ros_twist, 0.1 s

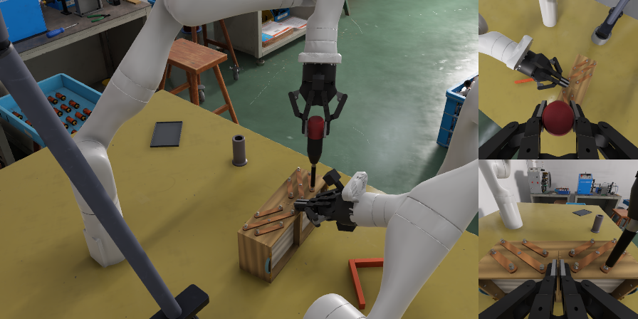R 388 -31 144, -13 92 -37, 99 14 0, 4. L 464 2 314, -41 -27 -87, -55 84 0, 35. Camera -348 -544 945, 57 56 -60, 68 -73 -4

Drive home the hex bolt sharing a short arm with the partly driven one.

right_twist: {linear: {x: 0.004, y: -0.001, z: 0.005}, angular: {x: 0.00, y: 0.00, z: 0.00}}
right_gripper: {position: 0.006}
left_twist: {linear: {x: 0.000, y: 0.000, z: 0.000}, angular: {x: 0.00, y: 0.00, z: 0.00}}
left_gripper: {position: 0.021}
